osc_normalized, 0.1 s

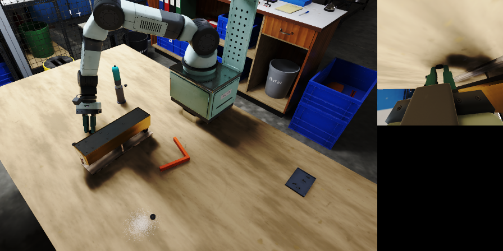R 477 -237 24, 40 40 -82, -71 70 0, 18. Camera 754 585 790, -55 -48 -68, -69 72 4

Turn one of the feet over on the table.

[0.001, -0.002, -0.002, -0.076, 0.085, 0.001, 0.69]
